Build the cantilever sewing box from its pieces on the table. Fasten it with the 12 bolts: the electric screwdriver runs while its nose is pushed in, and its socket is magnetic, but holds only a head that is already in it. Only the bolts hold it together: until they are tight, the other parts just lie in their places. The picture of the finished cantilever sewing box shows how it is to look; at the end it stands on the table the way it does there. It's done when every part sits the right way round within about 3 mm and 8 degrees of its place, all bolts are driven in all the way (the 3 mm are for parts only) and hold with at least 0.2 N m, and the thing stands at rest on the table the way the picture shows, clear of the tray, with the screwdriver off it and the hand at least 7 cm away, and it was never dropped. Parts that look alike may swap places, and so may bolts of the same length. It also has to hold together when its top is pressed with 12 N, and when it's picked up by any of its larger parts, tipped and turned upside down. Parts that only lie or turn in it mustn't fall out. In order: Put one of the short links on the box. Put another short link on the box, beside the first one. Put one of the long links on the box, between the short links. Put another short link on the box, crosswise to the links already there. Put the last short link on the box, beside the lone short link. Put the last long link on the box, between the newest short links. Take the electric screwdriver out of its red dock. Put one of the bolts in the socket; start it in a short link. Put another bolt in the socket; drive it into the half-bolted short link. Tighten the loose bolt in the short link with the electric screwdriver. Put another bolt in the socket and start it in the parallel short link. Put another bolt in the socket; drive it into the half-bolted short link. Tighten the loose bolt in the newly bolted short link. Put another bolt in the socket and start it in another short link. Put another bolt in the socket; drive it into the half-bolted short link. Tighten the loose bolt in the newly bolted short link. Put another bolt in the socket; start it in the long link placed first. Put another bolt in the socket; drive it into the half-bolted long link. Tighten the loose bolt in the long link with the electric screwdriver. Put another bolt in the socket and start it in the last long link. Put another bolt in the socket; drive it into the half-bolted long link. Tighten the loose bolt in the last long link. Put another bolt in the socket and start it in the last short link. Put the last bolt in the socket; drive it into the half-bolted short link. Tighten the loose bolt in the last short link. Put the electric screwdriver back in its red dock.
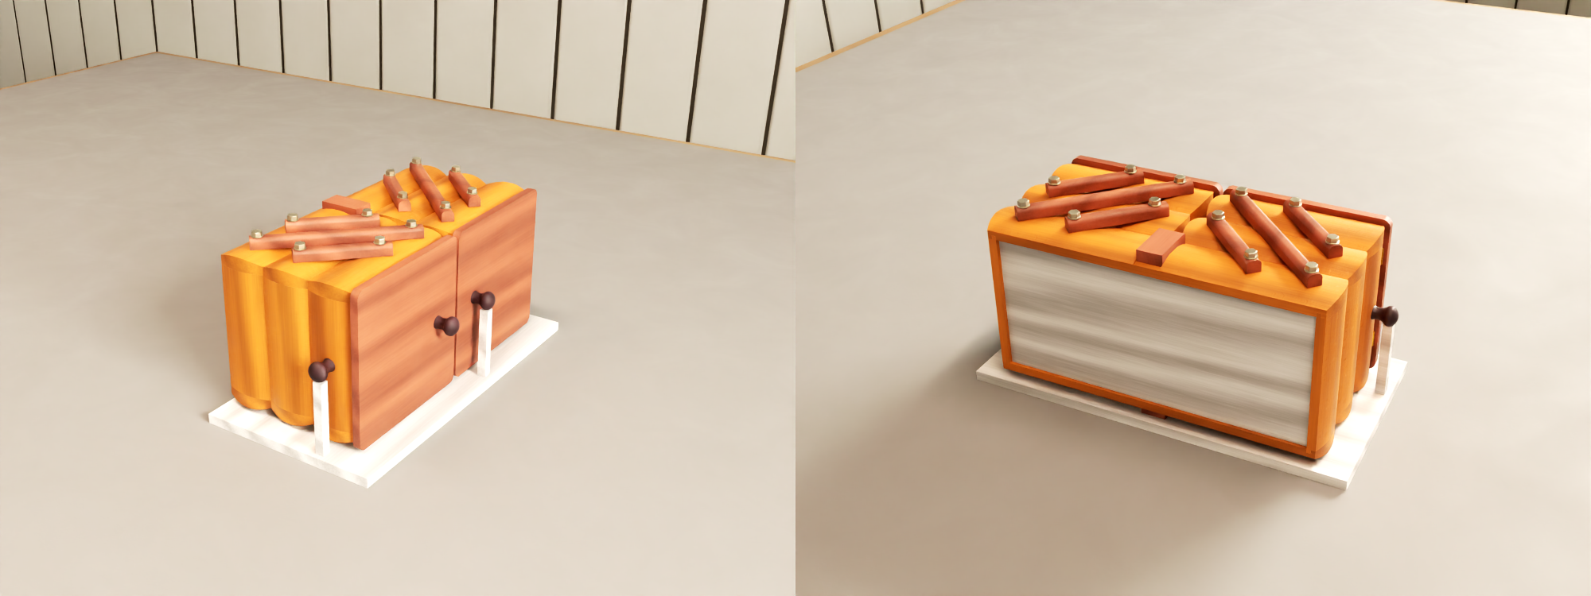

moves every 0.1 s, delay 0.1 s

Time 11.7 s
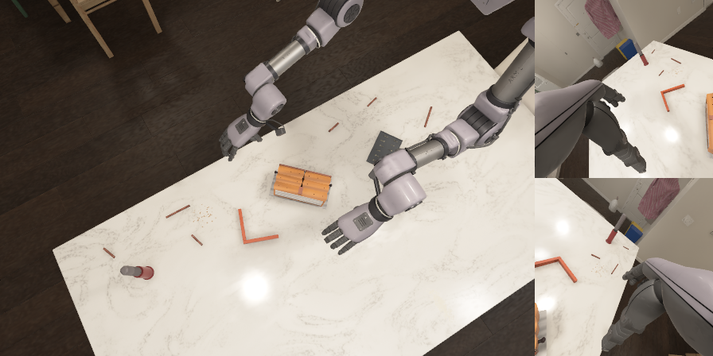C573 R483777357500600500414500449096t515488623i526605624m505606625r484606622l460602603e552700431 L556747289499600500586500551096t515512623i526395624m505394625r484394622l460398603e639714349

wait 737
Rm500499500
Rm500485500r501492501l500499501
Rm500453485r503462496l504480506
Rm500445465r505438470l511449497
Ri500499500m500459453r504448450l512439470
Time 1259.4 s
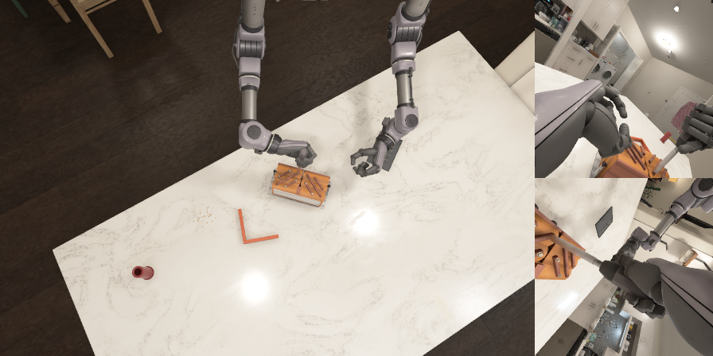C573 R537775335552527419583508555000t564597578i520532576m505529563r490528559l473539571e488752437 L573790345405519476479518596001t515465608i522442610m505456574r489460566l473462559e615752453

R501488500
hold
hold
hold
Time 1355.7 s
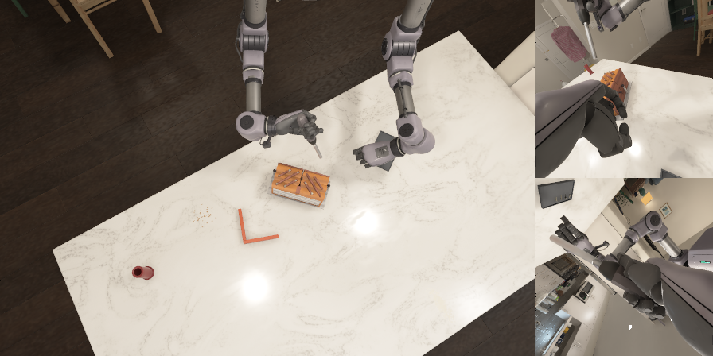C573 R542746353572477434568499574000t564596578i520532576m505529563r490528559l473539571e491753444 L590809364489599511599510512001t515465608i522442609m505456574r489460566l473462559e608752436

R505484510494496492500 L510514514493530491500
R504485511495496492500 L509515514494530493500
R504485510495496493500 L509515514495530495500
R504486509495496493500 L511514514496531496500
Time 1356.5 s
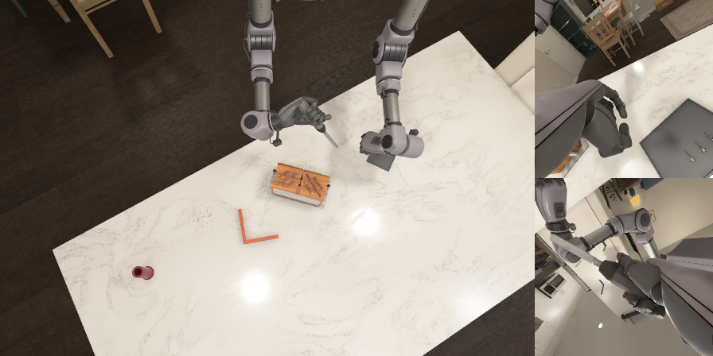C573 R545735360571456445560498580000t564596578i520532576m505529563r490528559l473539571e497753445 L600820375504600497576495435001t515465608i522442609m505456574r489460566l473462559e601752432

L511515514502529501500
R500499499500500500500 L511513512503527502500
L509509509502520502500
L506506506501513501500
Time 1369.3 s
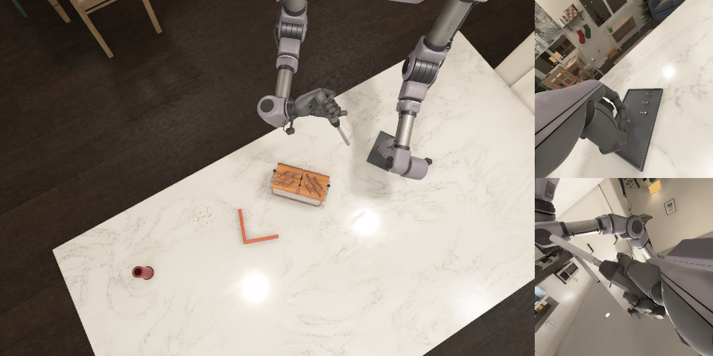C573 R555735364561455434573498568000t564596578i520532576m505529563r490528559l473539571e523753455 L617830372499599513539512409000t516459607i521447609m505456567r488458559l473461554e624749411

L483484486518475500500t501498499i500503498m500500499r500500499
L483484487518474500500m500500501r500501501l500500501
L483484487518474500500l500501501
L483485486518474500500m500500502
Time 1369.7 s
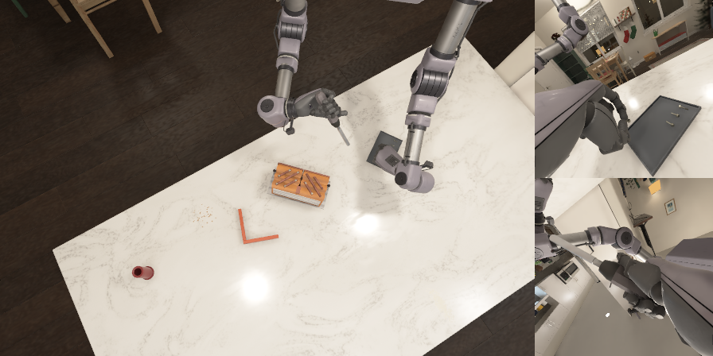C573 R555735364561455434573498568000t564596578i520532576m505529563r490528559l473539571e523753455 L611824368492594533565530430000t516459607i521447609m505456566r488459559l472461554e626745400

L483486485518473500500r500500501
L484486486518473501500
L485486488518474501500
L486486488518473500500t501497499
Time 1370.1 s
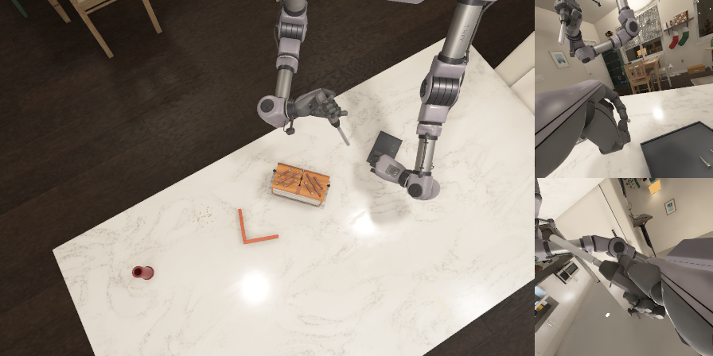C573 R555735364561455434573498568000t564596578i520532576m505529563r490528559l473539571e523753455 L603817363476583551584544468000t516459607i521447609m505456568r488459560l473461554e630739389

L486486488518473500500
L485487489518473500500
L483487489518474500500
L483486489518473500500
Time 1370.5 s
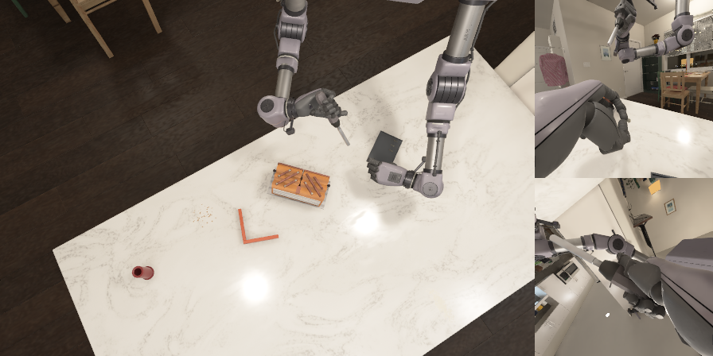C573 R555735364561455434573498568000t564596578i520532576m505529563r490528559l473539571e523753455 L596811358456569558588545513000t516459607i521447609m505456568r488459560l473461554e636741392

L484487490518473501500
L484487491518473501500
L483486490518473500500
L484486491518473500500
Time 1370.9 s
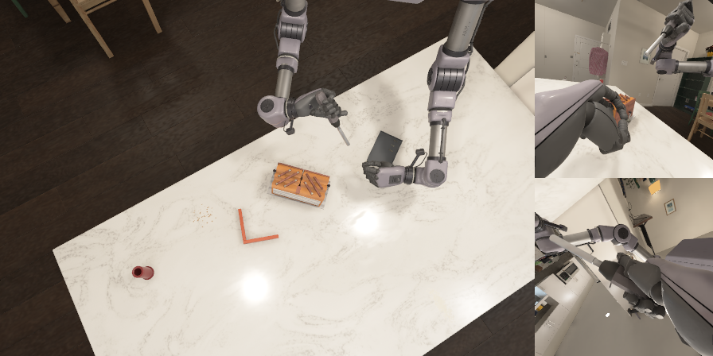C573 R555735364561455434573498568000t564596578i520532576m505529563r490528559l473539571e523753455 L588804353435554554576536554000t516459607i521447609m505456568r488459560l473461554e641747405

L485486492518473501500
L485485492518473500500
L484486492517474500500
L484487492516475500500
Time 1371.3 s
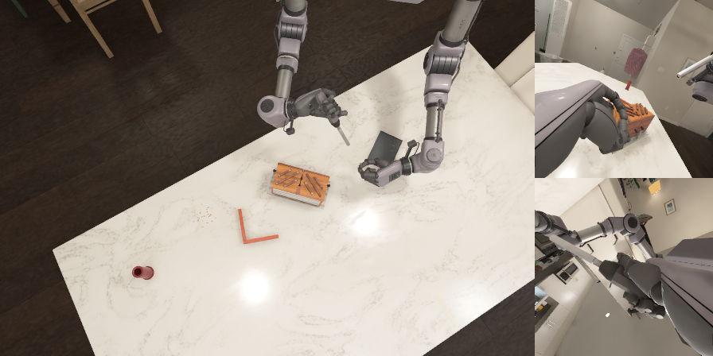C573 R555735364561455434573498568000t564596578i520532576m505529563r490528559l473539571e523753455 L580796348417541537546515588000t516458607i521447609m505456568r488459560l473461554e641752426

L486488493514478500500
L490490494510484500500
L494494495506489500500
L497497497503495500500
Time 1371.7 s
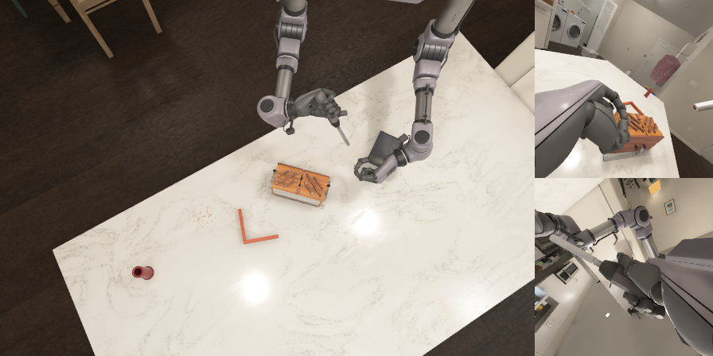C573 R555735364561455434573498568000t564596578i520532576m505529563r490528559l473539571e523753455 L575792345409536522523500597000t516458607i521447609m505456568r488459560l473461554e634753435

hold
L500500500
hold
hold
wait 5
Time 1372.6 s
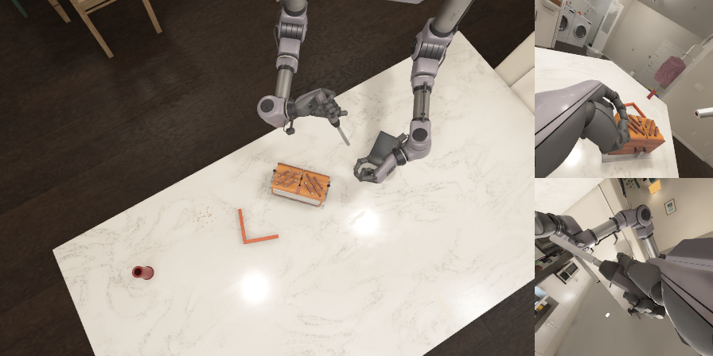C573 R555735364561455434573498568000t564596578i520532576m505529563r490528559l473539571e523753455 L575792345409536521522499597000t516458607i521447609m505456568r488459560l473461554e634753436

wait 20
Li500504498
hold
R502500499 L499500500500499501500
R504501498500501502500 L499500501499497501500
R507505496500502503500 L499499502498495502500
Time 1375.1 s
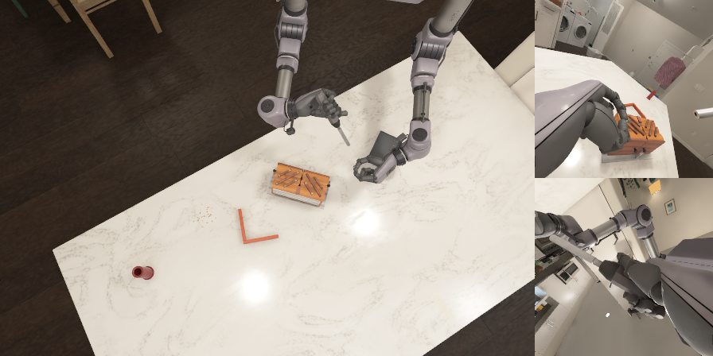C573 R556735364561456434573499568000t564596578i520532576m505529563r490528559l473539571e524753455 L575792345409535519521500598000t516458607i521448609m505456568r488459560l473461554e633753437

R508509495500502504500 L499499502497494503500
R512512494500502505500 L499498502497492503500
R514513493500503506500 L499498502497491504500
R515514493501503506500 L499498502496491504500
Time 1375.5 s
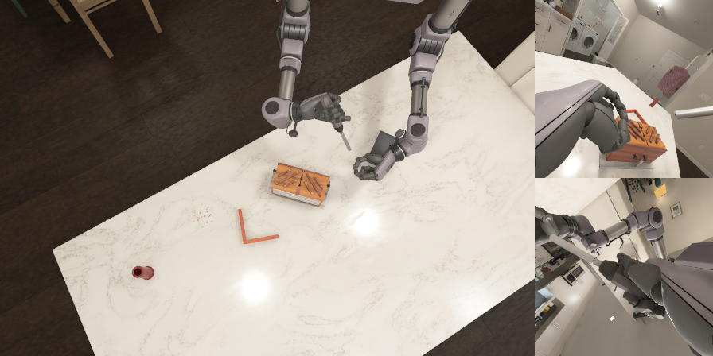C573 R560739362561459432575504566000t564596578i520532576m505529563r490528559l473539571e525753455 L574791345406533510512504599000t516458607i521448609m505456568r488459560l473461554e633753441

R515514493501503505500 L499499502496492504500
R514513492501503505500 L499498502496492504500
R514512492501503506500 L499498502497493504500
R512510492500503506500 L499498502498495503500
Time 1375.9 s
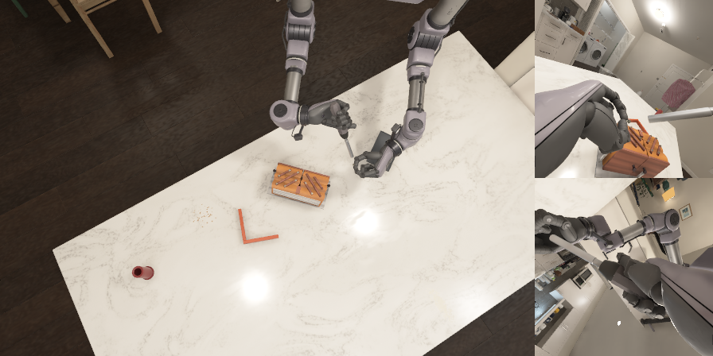C573 R567746358561464429578510562000t564596578i520532576m505529563r490528559l473539571e531753454 L574790346404527496498510599000t516458607i521448609m505456568r488459560l473461554e632752447

R510509493500503505500 L499499500499497502500
R507507495
R504505498501501502500
L501499500
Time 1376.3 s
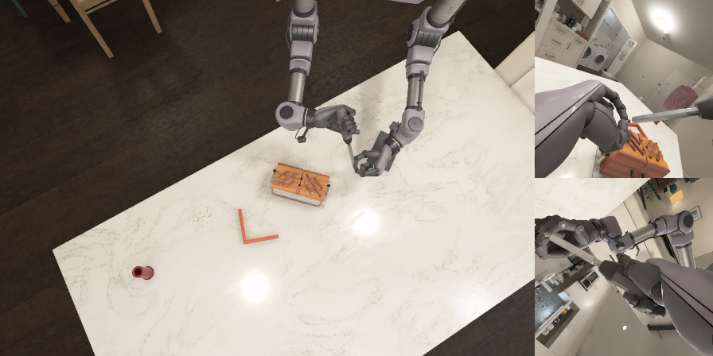C573 R570749356560467427579513560000t564596578i520532576m505529563r490528559l473539571e533752453 L574790346403525493496511599000t516458607i521448609m505456568r488459560l473461554e631752448

R500500499
hold
hold
hold
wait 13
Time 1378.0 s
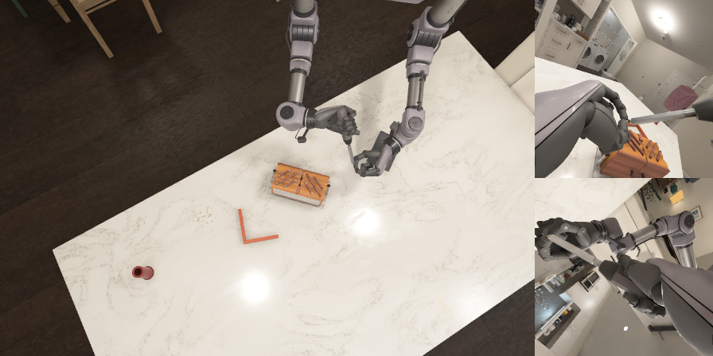C573 R570749356560467427579514559000t564596578i520532576m505529563r490528559l473539571e533752453 L574790346403525493496511599000t516458607i521448609m505456568r488459560l473461554e632752448

hold
hold
hold
hold
hold
hold
hold
hold
hold
hold
Lt501498500
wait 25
L499500501502499502500
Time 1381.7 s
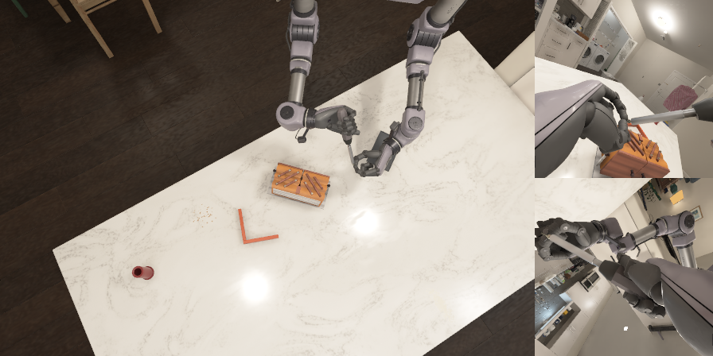C573 R570749356560467427579514559000t564596578i520532576m505529563r490528559l473539571e533752453 L574790346403525493496511599000t516458608i521448609m505456568r488459560l473461554e632752448

L499500502504497503500
L499501502506497504500
L499500502505498504500
L499499501i500504497
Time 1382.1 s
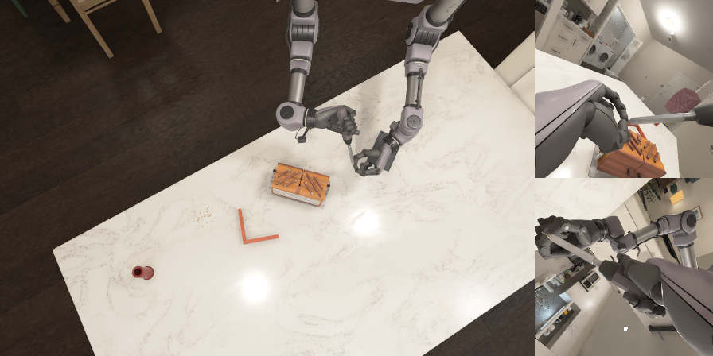C573 R570749356560467427579514559000t564596578i520532576m505529563r490528559l473539571e533752453 L574790346403521491492504600000t516458608i521448609m505456568r488459560l473461554e630752450

hold
L499499500
L499499500500499500500
L499499500499497501500
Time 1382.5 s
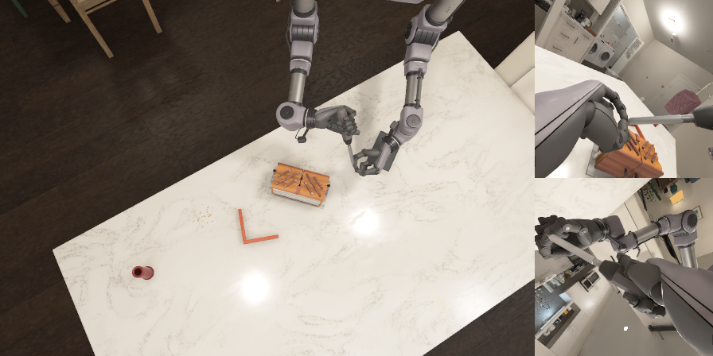C573 R570749356560467427579514559000t564596578i520532576m505529563r490528559l473539571e533752453 L573789347402520491492503600000t516458608i521448609m505456568r488459560l473461554e630752450

L499499501499498501500
L499499500501502499500
L500499499502505498500
L501499499501502499500
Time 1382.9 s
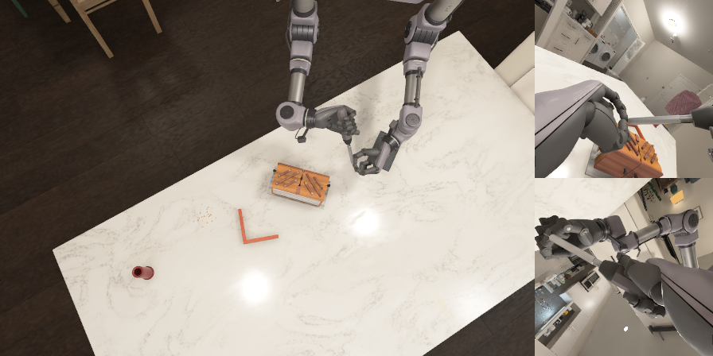C573 R570749356560467427579514559000t565596578i520532576m505529563r490528559l473539571e533752453 L573789347402521492493502600000t516458608i521448609m505456568r488459560l473461554e630752450

L501499501499498500500
L500500501
hold
hold
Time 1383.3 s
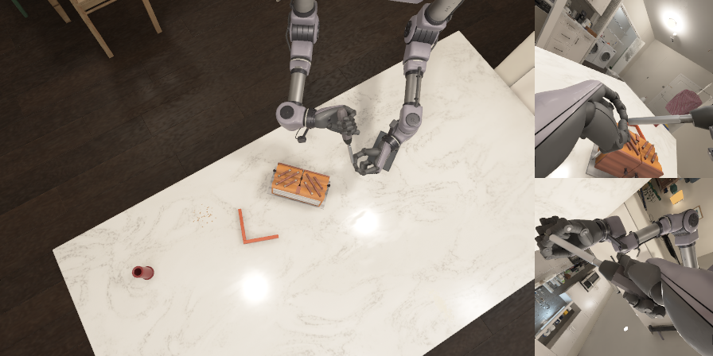C573 R570749356560467427579514559000t565596578i520532576m505529563r490528559l473539571e533752453 L573789347403521490491503600000t516458608i521448609m505456568r488459560l473461554e630752451

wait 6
Lm500500499r500500499
Ll500499499
L500501500t501499499i500503497m500500498r500499498
Lt501499500i500503498
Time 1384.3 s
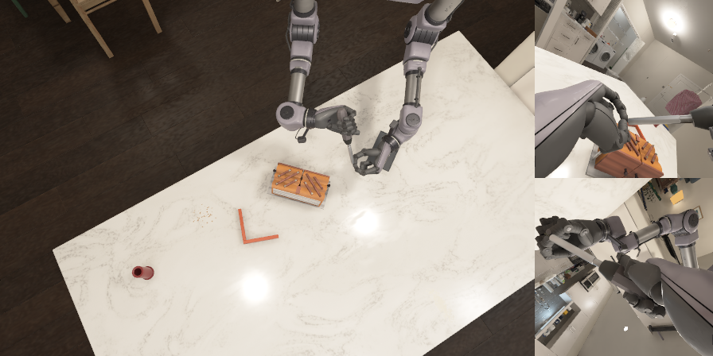C573 R570749356560467427579514559000t565596578i520532576m505529563r490528559l473539571e533752453 L573789347403520490491503600000t516458608i521448609m505456567r488459559l473461554e630752451

Li500502498
L501501499t501500500m500500501r500500501
L501502499r500501501l500501501
L501503499r500501502
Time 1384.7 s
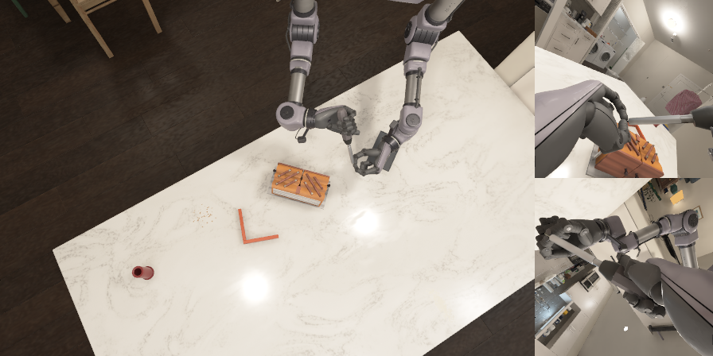C573 R570750356560467427579514559000t565596578i520532576m505529563r490528559l473539571e533752453 L573789347403520490491503600000t516459608i521447609m505456566r488458559l472461553e630752450

L501504498t500499500i500502499m500500501
L501503498m500500501
R500499500 L501502498l500500501
L500501499i500501499m500500501
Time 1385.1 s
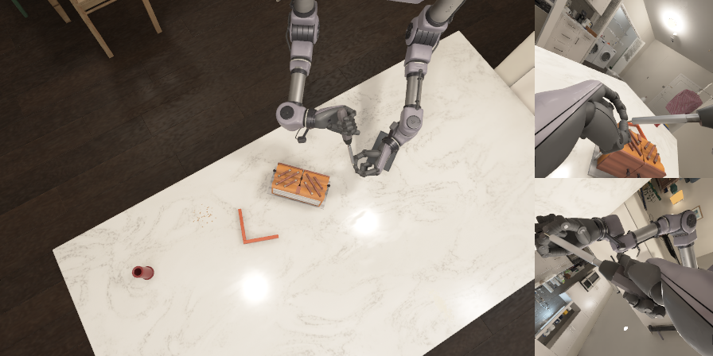C573 R570749356560467427579513559000t565596578i520532576m505529563r490528559l473539571e533752453 L574790346403521490491503600000t516459608i521448609m505456568r488459560l473461555e631752449

Li500501499r500500501
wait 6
Lm500500501
hold
hold
hold
Li500501500
hold
hold
Lt500498499
hold
hold
hold
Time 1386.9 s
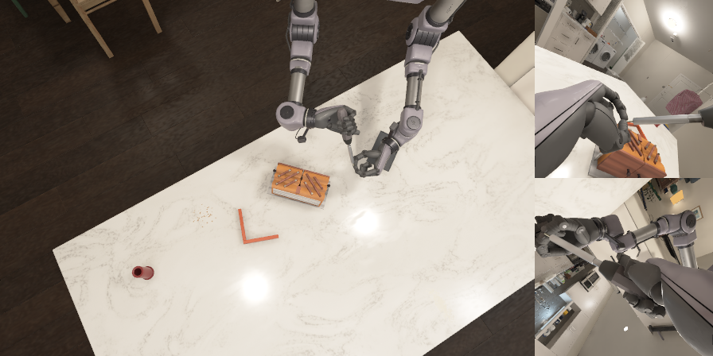C573 R570749356560467427579514559000t565596578i520532576m505529563r490528559l473539571e533752453 L574791346403521490491503600000t515458608i521448609m505456569r489459561l473461555e631752449

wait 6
L500501500t500499500r500500501l500500501
L501501499t500501500i500500501m500501502r500501502l500501502
L504501499t500505501i500496501m500501504r500501504l500501504
L507500498t500506501i500495501m500500505r500501504
L510500499
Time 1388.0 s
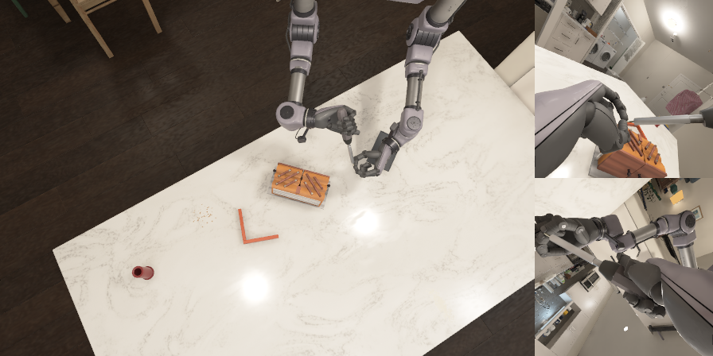C573 R570749356560467427579514559000t565596578i520532576m505529563r490528559l473539571e533752453 L575791346403520490491503600000t515461608i521446610m505457572r489460564l473462558e632752448

L511499499t500502500
R499500498501501501500 L510498500
R497502497502501502500 L507498499
R492506492506503503500 L504498498500499500500t500502500i500499500
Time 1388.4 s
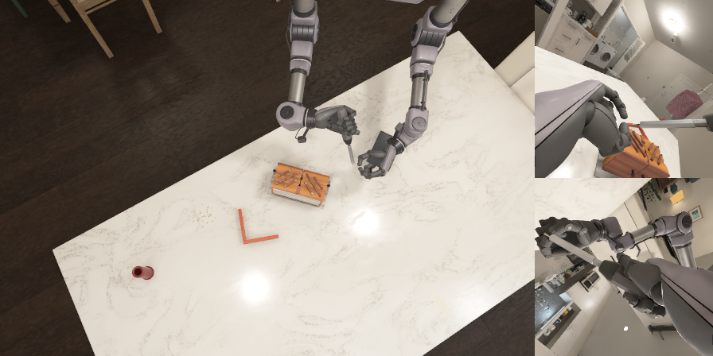C573 R570750355560468427580514559000t565596578i520532576m505529563r490528559l473539571e532752453 L579790345403521490491503600000t515464608i522443610m505456575r489460566l473462559e636752448

R485510486510506505500 L501498498
R478513480514508507500 L500498499t500501500
R473516475517510508500
R471518472519511509500
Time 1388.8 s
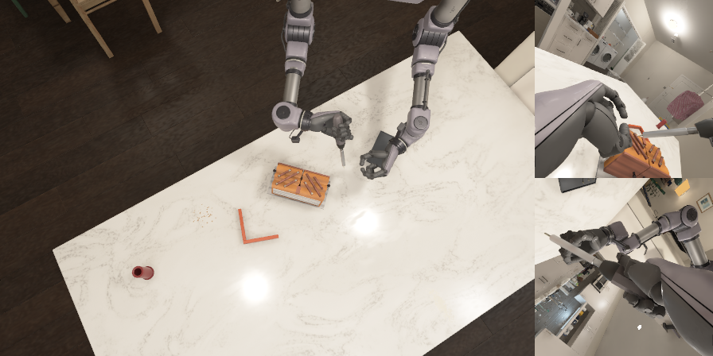C573 R564754350556481419583512555000t565596578i520532576m505529563r490528559l473539571e528753452 L580790345403521490490503599001t515465608i522442610m505456575r489460566l473462559e636752449

R470520472519512509500 L500500499
R471520473518511509500
R473519473517511508500
R478517477514509507500
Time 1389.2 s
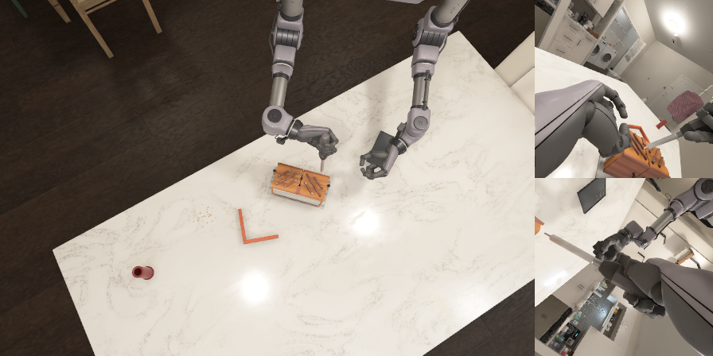C573 R551764338543510410589509544000t565596578i520532576m505529563r490528559l473539571e518753447 L580790344403521490490503599001t515465608i522442610m505456575r489460566l473462559e636752448

R484515485510506505500
R490512493507504503500
R496507498
R499503500501500501500
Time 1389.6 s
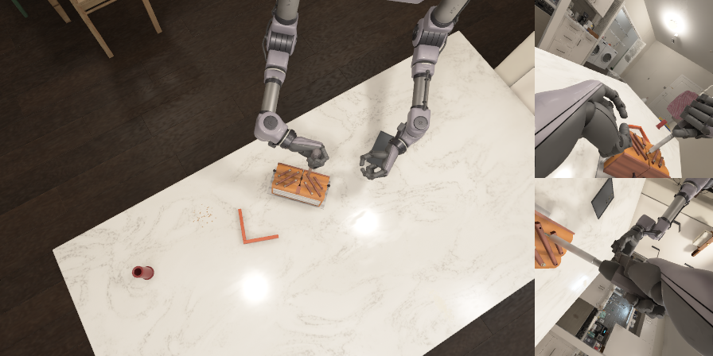C573 R543771331533526409593509537000t565596578i520532576m505529563r490528559l473539571e513752442 L580790344403521490490503599001t515465608i522442610m505456575r489460566l473462559e636752448

R500501501
hold
hold
hold
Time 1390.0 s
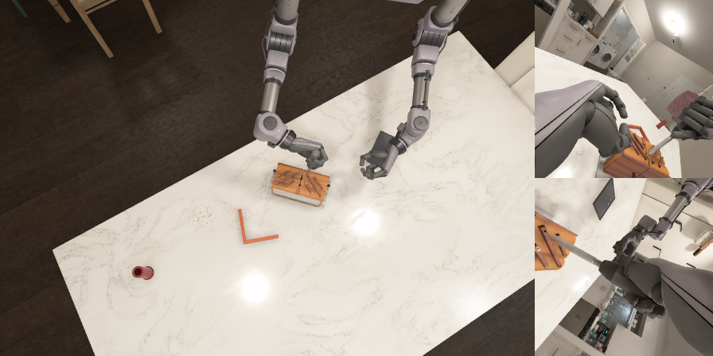C573 R543772331533527410592510537000t565596578i520532576m505529563r490528559l473539571e513752442 L580790344403521490490503599001t515465608i522442610m505456575r489460566l473462559e636752448

hold
hold
hold
hold
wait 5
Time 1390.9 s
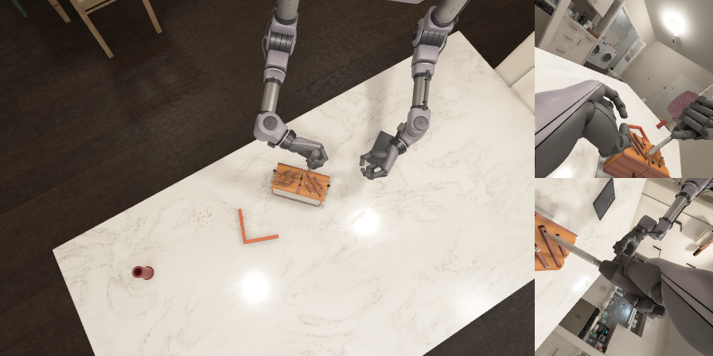C573 R543772331533527410592510537000t565596578i520532576m505529563r490528559l473539571e513752442 L580790344403521490490503599001t515465608i522442610m505456575r489460566l473462559e636752448

hold
hold
hold
hold
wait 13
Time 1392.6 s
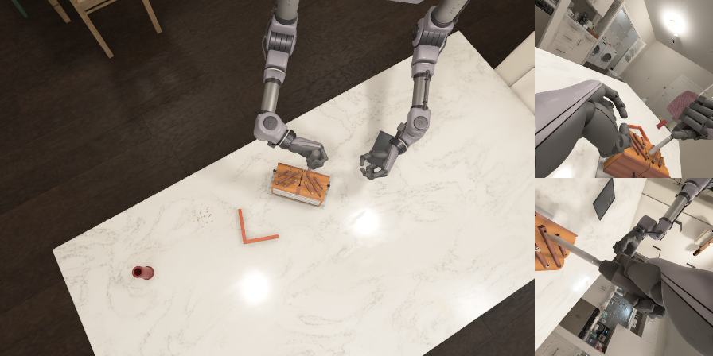C573 R543772331533527410592510537000t565596578i520532576m505529563r490528559l473539571e513752442 L580790344403521490490503599001t515465608i522442610m505456575r489460566l473462559e636752448

hold
hold
hold
hold
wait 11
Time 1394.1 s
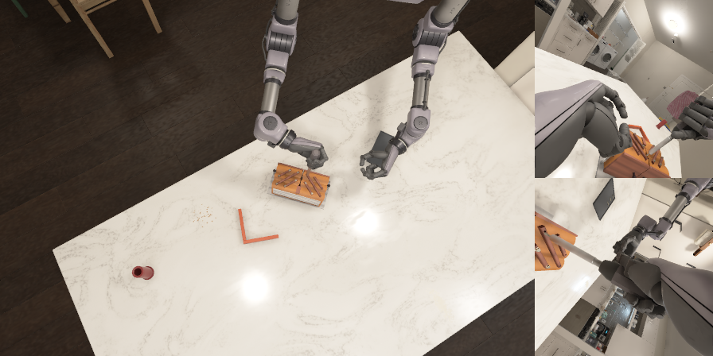C573 R543772331533527410592510537000t565596578i520532576m505529563r490528559l473539571e513752442 L580790344403521490490503599001t515465608i522442610m505456575r489460566l473462559e636752448

hold
hold
hold
hold
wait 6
